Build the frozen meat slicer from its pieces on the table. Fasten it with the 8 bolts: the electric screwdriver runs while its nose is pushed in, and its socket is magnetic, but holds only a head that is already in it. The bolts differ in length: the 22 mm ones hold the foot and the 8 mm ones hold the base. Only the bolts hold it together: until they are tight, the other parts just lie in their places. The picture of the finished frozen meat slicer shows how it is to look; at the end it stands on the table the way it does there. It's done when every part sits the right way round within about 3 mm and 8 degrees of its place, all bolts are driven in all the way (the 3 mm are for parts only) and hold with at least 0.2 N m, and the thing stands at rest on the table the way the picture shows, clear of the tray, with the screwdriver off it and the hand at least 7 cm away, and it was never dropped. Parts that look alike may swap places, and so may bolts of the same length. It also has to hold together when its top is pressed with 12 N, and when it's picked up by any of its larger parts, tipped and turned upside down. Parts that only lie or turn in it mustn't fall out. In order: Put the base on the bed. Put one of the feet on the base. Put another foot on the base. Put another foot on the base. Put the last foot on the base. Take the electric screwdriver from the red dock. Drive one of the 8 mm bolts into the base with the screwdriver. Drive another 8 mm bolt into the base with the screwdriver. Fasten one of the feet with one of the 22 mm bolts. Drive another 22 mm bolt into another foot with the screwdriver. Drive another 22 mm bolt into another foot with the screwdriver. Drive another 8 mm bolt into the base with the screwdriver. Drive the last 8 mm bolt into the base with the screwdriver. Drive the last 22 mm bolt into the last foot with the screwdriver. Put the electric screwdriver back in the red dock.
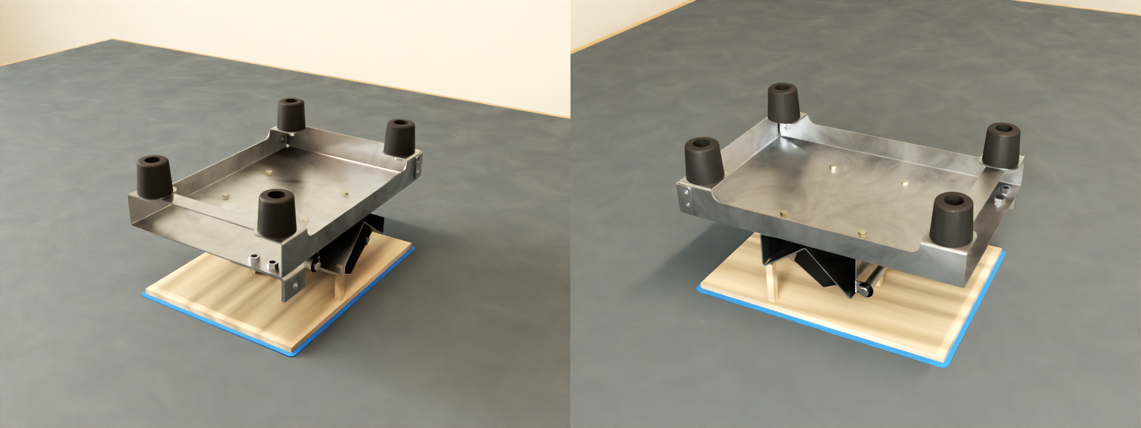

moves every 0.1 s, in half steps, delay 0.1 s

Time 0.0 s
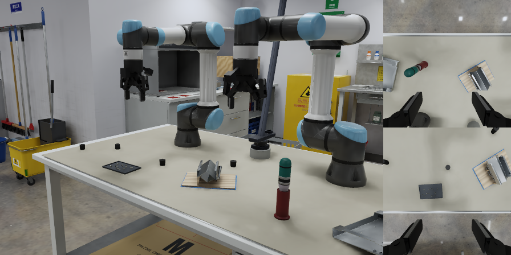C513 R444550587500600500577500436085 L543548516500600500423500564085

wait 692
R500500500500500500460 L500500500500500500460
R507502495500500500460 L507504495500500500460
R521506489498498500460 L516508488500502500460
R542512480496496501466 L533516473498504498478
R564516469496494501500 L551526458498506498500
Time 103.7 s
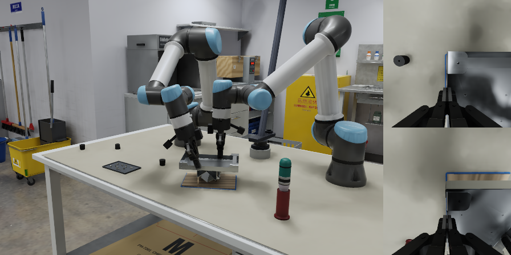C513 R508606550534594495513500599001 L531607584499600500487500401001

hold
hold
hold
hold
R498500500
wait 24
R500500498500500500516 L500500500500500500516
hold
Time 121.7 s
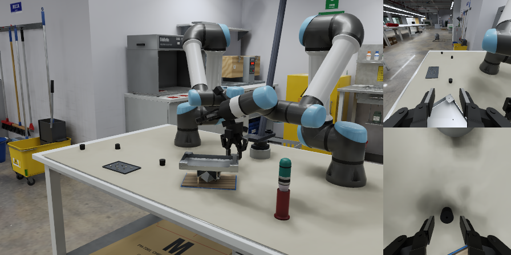C513 R548616612501600500577500436048 L512566570429538559564500577046

R500518498
R498520500
R498518500
R498512500
hold
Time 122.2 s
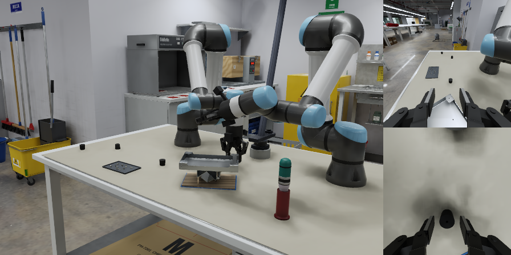C513 R548621611501600500577500436048 L512566570429538559564500577046

hold
R500500500500500500460
R500500500500500502460
R500500500500500502460
R500500500500500500490
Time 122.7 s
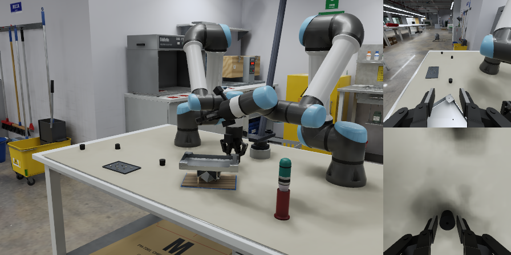C513 R548621611500600500577501436026 L512566570429538559564500577046

R500502500500500498490
R500500500500500500490
hold
R500496500
R500488500
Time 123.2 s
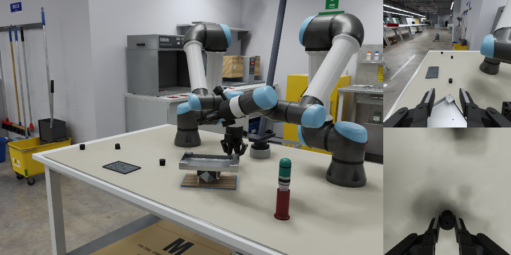C513 R548621611500600501577500436026 L512566570429538559564500577046

R498470498497500496500
R491452495493500493500
R484438488488500486500
R477432481485500480500
R468432476480500475500
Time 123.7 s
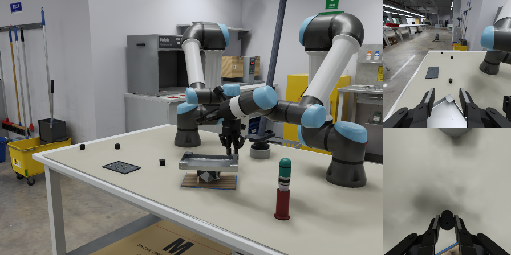C513 R546610610508599493577490437026 L512566570429538559564500577046

R460438473478500473500
R455442468476500473500
R452446464476502471500
R449448465476500471500
R445452465478500471500
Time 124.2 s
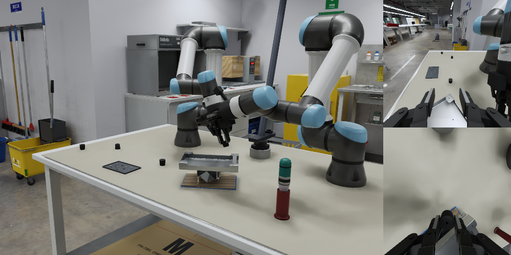C513 R534593601533590472569457442026 L512566570429538559564500577046

R443456466478500471500
R440458464476500471500
R442458462476500471500
R442458462476500471500
R440460460476500471500
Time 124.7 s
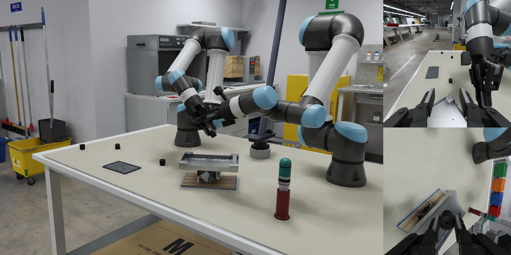C513 R518581592555570455554429455026 L512566570429538559564500577046

R438460462476500471500
R440462464478500473500
R445464467480500475500
R460472473485500480500
R473482484488500486500
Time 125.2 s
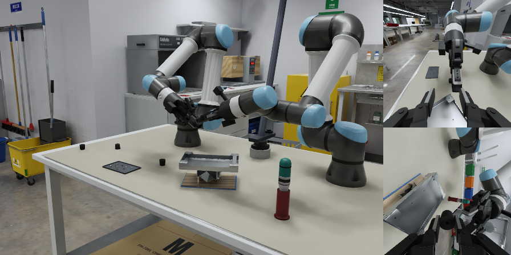C513 R503570582569544443534410472026 L512566570429538559564500577046

R487490492
hold
hold
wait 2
R500500500
hold
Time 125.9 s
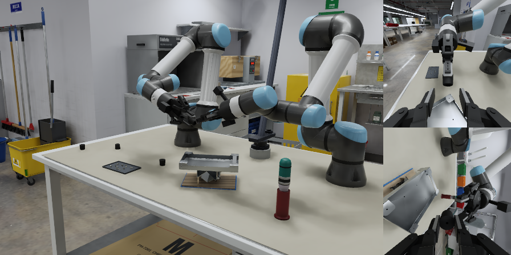C513 R500568580571539441530408475026 L512566570429538559564500577046

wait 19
L498500502
L497504505
L489508510
L482510515
L477512521
R500500500500500498500 L477512523
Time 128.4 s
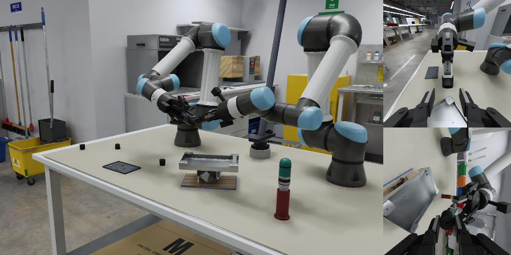C513 R500568580571539441530408475026 L509568573429538559564500577046

L480510519
L486506514
L493502507
hold
hold
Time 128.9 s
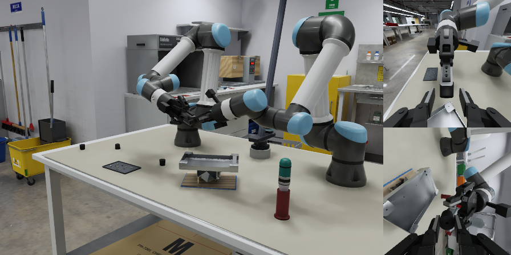C513 R500568580571538441529408475026 L505570576429538559564500577046

L500500500500500500460
L500500500500500500460
L500500500500500500460
L500500500500502500475
hold
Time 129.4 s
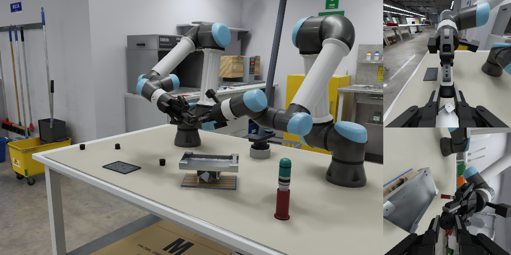C513 R500568580571538441529408475026 L505570576429538559564500577025

hold
R500500500500500500522 L500500502500500500500
hold
hold
hold
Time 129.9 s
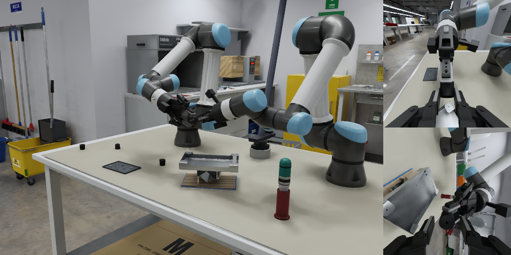C513 R500568580571538441529408475048 L505570577429538559564500577025

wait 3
R496498503 L505498495
R489494510 L511496490498500498500
R478490517500500502500 L518494485493500493500
R469488525505500505500 L521494479486502488500
R460494534510500513500 L525496476477504481500
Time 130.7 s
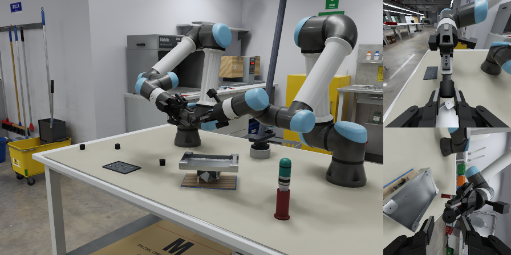C513 R497567583571539441530408475048 L508569574430542558564500577025

R456504543515498518500 L527500478472504476500
R452516545520498523500 L531502479468504474500
R452526547524500527500 L531504479468504474500
R456536547526500529500 L529502478468504472500
R460540544526500529500 L529504478468504472500
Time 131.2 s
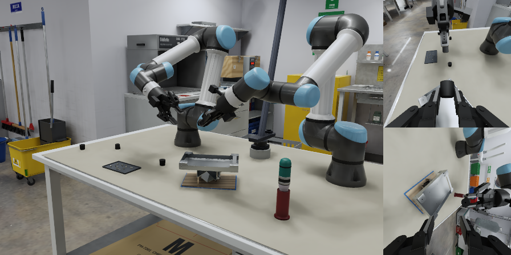C513 R485570595561560449546420461048 L516569568444568547568506573025

R463548540525500531500 L529504480468504474500
R469554537525500531500 L527506480470504474500
R475558534527500531500 L527508480470504474500
R476560532525500531500 L527512480470504474500
R478562527525500531500 L525516480468504474500
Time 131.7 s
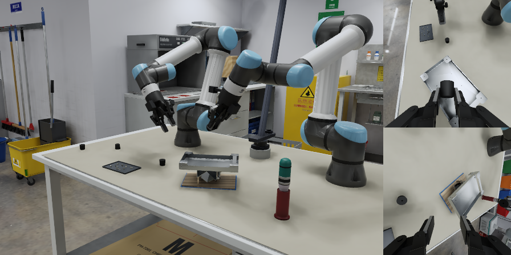C513 R476584605542584465564445446048 L524571562465590527573508568025

R479566525525500531500 L523516480468504474500
R481568523525500531500 L524518482468504474500
R483568521525500531500 L524520484470504474500
R482568517525500531500 L522522485470504474500
R484568516522502529500 L520524485468504474500
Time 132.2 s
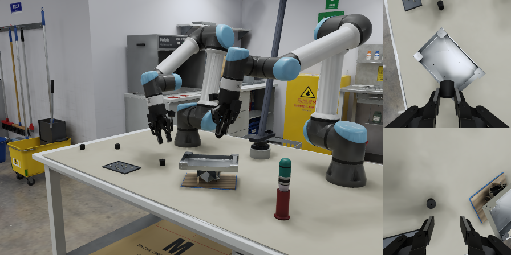C513 R471602611518597486575477438048 L531576558488599501578509562025

R488560514520502525500 L520524485468504476500
R492552511515500520500 L518528487470504476500
R497536507510500513500 L516528488470504476500
R500522502505500507500 L515528490468504474500
R500510500 L513528490468504474500
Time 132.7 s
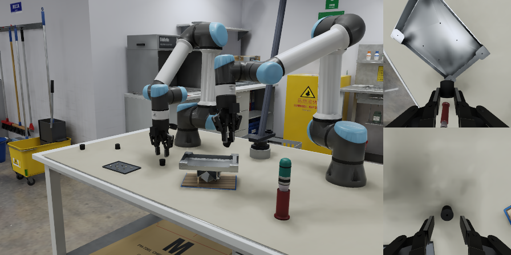C513 R468615614501600500577499436048 L537583554510596474582507556025

L513530490470504476500
L511530490470504476500
L511530490470504476500
L509532491473504478500
L505530493475504481500
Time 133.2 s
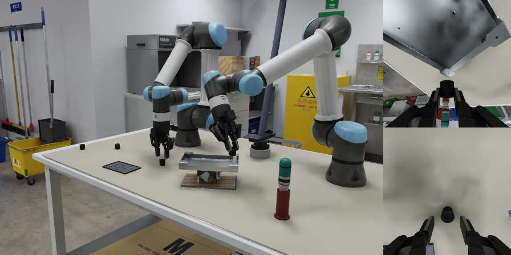C513 R468616614500600500577500436048 L540591551530580448586502552025

L504524497484502486500
L502520500491500491500
L502514500
L500508498
hold
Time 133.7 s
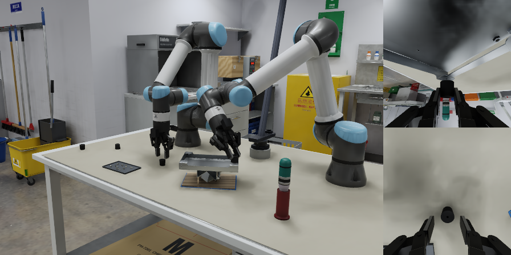C513 R468616614500600500577500436048 L541596550536571440586499551025

hold
hold
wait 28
R500504498 L500502500
R500510498 L500504500
R500516500 L500506500
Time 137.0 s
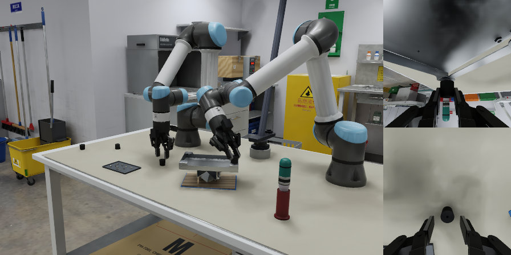C513 R468617614500600500577500436048 L541597550536571440586500551025

R502520500 L500506502
R502518500 L500506502
R500514500 L500506500
R500508498
hold
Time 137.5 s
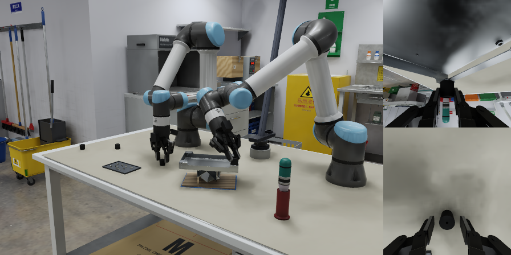C513 R468621614500600501577500436048 L541598550536571440586500551025

hold
R500500500500500500460 L500502500500500502521
R500500500500500500460
R500500500500500500462
hold
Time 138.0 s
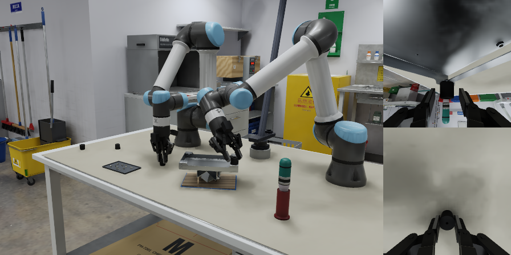C513 R468621614500600500577500436026 L541598550535572440586500551046

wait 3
R500494500 L500494500
R500484500 L500486500
R502468498497500496500 L500474500502500502500
R503454495493500493500 L498466500507500503500
R511444490488500486500 L496466503511498508500
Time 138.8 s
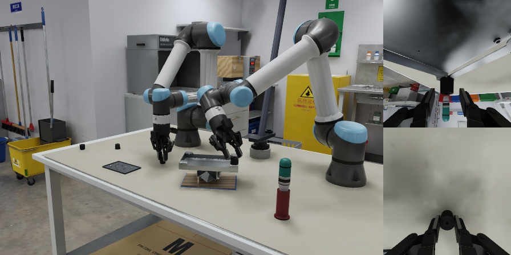C513 R468618614501600499577499436026 L541595550535572440586500551046

R518440483483500478500 L495470505518496514500
R525438476480500473500 L491472505523496519500
R528438472478500471500 L489474506527496522500
R532442469475500469500 L489478508528496524500
R531442463475500469500 L487478510528496524500
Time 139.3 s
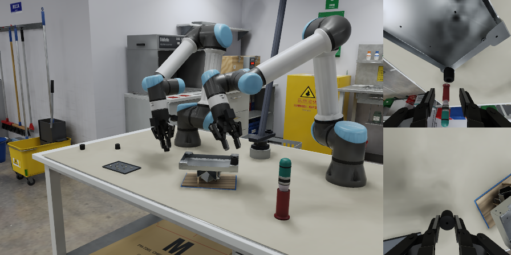C513 R475600608522596481573471439026 L539586552523587457584504554046

R533446461475500469500 L486480512530496524500
R537450462475500469500 L483480510530496524500
R539452460473500469500 L483482510530496524500
R536452456473500469500 L482482513530496524500
R536456454475500469500 L482482513528496524500
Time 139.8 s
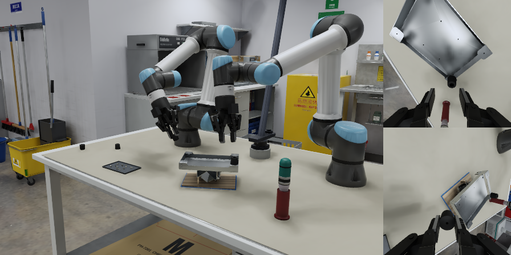C513 R484586598546580461561440449026 L535581555503598483581507558046

R538458454475498469500 L481484511528496524500
R540458456473500469500 L482484513530494524500
R540458458473500469500 L480486515530494524500
R539460460475500469500 L480486515530496524500
R537462462478500473500 L480484515530496524500
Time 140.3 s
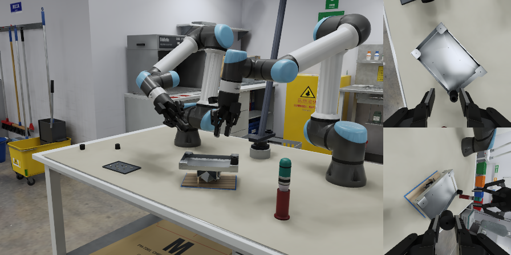C513 R495574586565554446542416465026 L529577559481598508576509564046

R528470470483500478500 L480486515528496524500
R517480479488500486500 L480488513528496524500
R509490491493500491500 L480488513530496524500
R504498497 L480488515530496524500
L480490517530496524500
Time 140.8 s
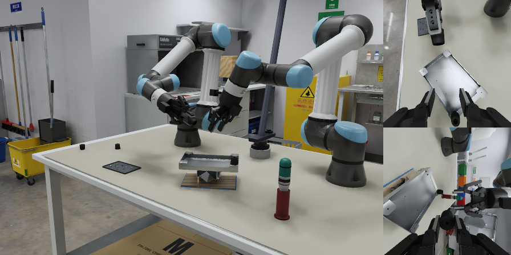C513 R500568580571538441529408475026 L523572563460586532572508569046

L478490517530496524500
L478490515530496524500
L478490515530496524500
L478490515530496524500
L476490516530496524500
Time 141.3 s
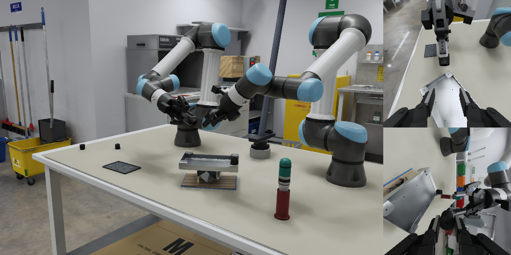C513 R500568580571538441529407475026 L517569567441564550567505574046

L478488513528496524500
L481490511525496523500
L487492508520498515500
L493496505514498510500
L496498503507498507500
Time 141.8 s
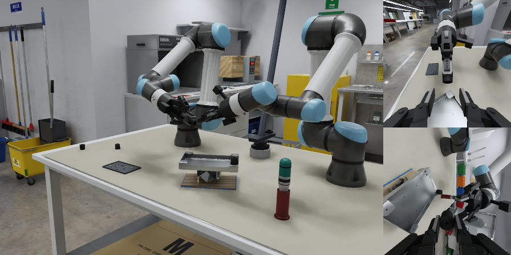C513 R500568580571538441529407475026 L513566570430541559565500576046

L498500502505500503500
hold
L500502500
hold
hold
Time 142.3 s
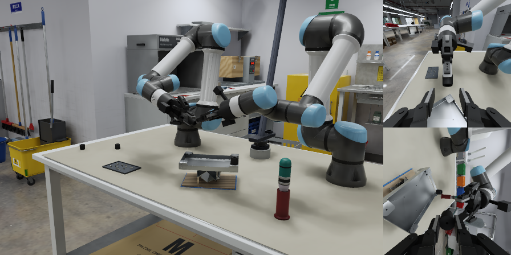C513 R500568580571538441529407475026 L512566570429538560564500577046

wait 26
L498502502
L495504505
L487506510
L482510517
L479514521
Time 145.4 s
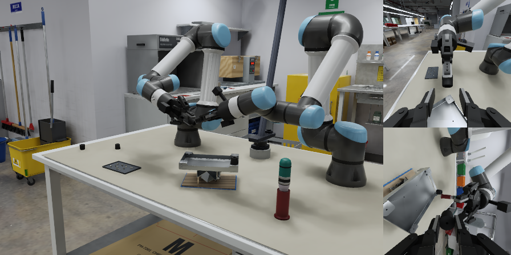C513 R500568580571538441529408475026 L511567572429538559564500577046

L477514523
L480512519
L486508512
L493504505
hold
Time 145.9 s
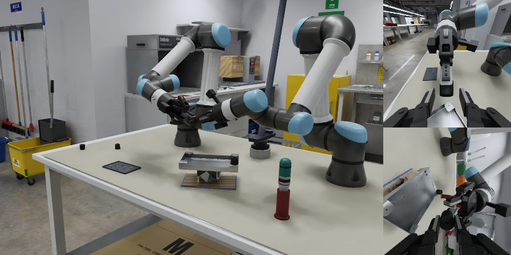C513 R500568580571538441529408475026 L506570576429538559564500577046

hold
L500500500500500500460
L500500500500500500460
L500500500500500500467
hold
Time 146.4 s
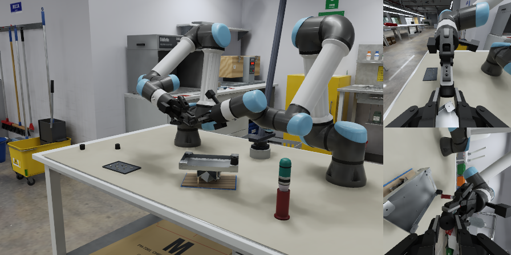C513 R500568580571538441529407475026 L505570576429538559564500577025

hold
hold
R500500498500500500522
L500500502
hold
hold
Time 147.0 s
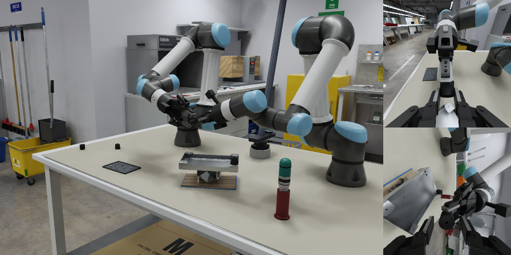C513 R500568580571538441529407475048 L506570577429538560564500577025

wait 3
R497498505 L504498497
R493494507 L509496493498500498500
R480490517500500502500 L516494488493500495500
R464488527503500504500 L522492485489502492500
R447488540505500505500 L528494484482502484500
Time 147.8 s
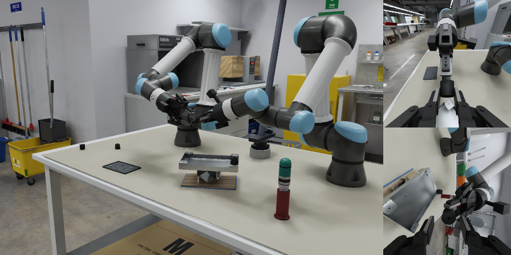C513 R498567582571538441529408475048 L508569575430540559564501577025

R434494550509500509500 L530498486475504477500
R425502555512498512500 L533502491470504474500
R417510556514498516500 L535504493468504474500
R413514557515498518500 L536504495468504474500
R413516557515498518500 L534506499470504472500
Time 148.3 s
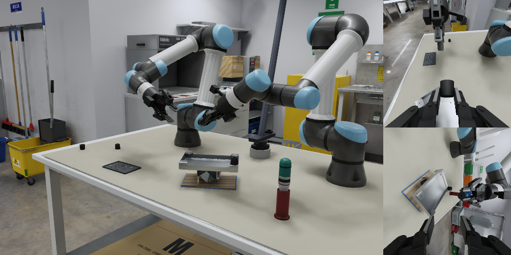C513 R480567595567549444537413468048 L516569572441564550568505574025

R413518559516498516500 L533508501468504472500
R410518561516500516500 L533508503468504474500
R408518560517500518500 L531510506470504474500
R407520558517498518500 L529512506470504474500
R409524557515498518500 L529514508470504474500
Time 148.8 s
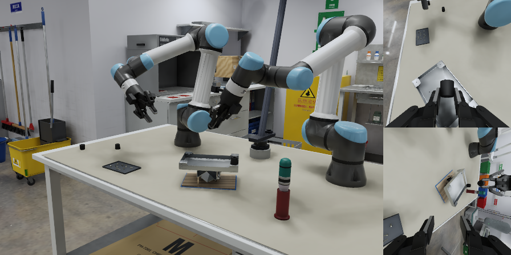C513 R453572613557567452551425457048 L526572573463588528573508568025

R409524557515500518500 L527514508468504474500
R409524557517500518500 L526518510470504474500
R409526557517500518500 L526520510470506474500
R411528557515500518500 L526520510470504476500
R411530557515498518500 L524520511470504476500
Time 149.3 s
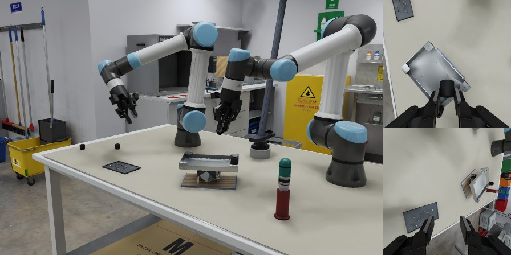C513 R431577627547579460560439449048 L533576575484599506577509563025

R409532557517500518500 L522522511470504474500
R411532557517500518500 L520524509470504474500
R413532559515500518500 L518526510470504476500
R415534559515500518500 L517526508470504476500
R415534557515500518500 L517526508470504474500
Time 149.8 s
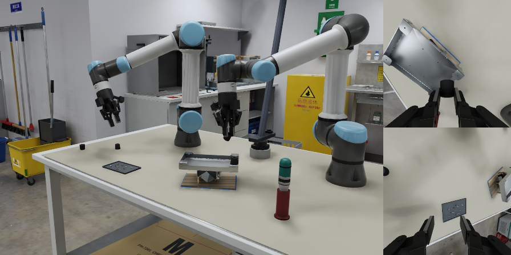C513 R406586644533590472569457442048 L540583577508597476582507557025

R411538559515500518500 L517526508470506474500
R411540559515500518500 L517526508470506476500
R415540559515500518500 L515528506470504476500
R417542556515500520500 L511528505472504476500
R417548554515500520500 L508528503475504479500
